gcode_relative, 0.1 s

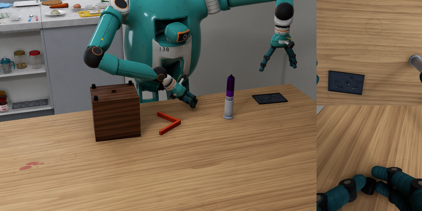R 293 49 785, -3 69 -72, 90 33 29, 8, tips 0 -12 145, 12 11 145, -12 14 147. L 491 361 1012, 0 1 -100, 0 -100 -1, 126, tips 0 75 145, 12 -74 147, -12 -74 147. Base. Camera 1937 -558 1650, -86 23 -45, 26 96 -1

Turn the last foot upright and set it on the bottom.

T1 G91 G1 X-0.4 Y-2.2 Z-1.2 A2.4 B0.2 C-2.0 S0.0
